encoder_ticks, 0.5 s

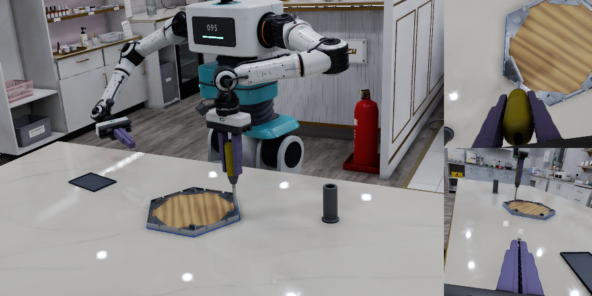R joints 21 69 -64 80 -13 65 -131, 365 -250 79, 17 96 -23, 98 -17 0, 2. L joints 76 64 -84 104 82 -86 -140, 440 338 141, -1 1 -100, 0 -100 -1, 34. Torso joints 400. Base. Camera 1464 1359 721, -66 -68 -34, -70 71 -7
2289,2830,1318,2956,1904,2783,558,2,2910,2779,1094,3230,2984,1074,454,34,400,0,0,2048

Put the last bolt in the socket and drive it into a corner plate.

2289,2830,1319,2956,1904,2783,558,0,2907,2780,1098,3232,2983,1075,180,24,400,0,0,2048
